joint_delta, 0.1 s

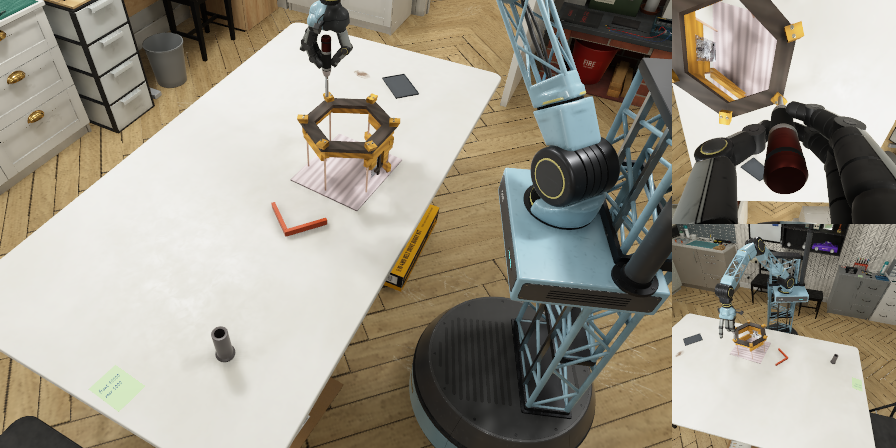R joints 59 41 34 77 -23 66 -8, 676 -492 332, 5 -1 -100, 96 -28 5, 14, tips 0 -23 174, 30 11 175, 0 14 177, -30 95 176. Torso joints 505. Base. Camera 464 934 1154, 9 -67 -73, -99 -13 0

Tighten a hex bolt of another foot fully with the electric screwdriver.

R499501499501498498501486t500520491i500486493m500483493r500500500 B500500500
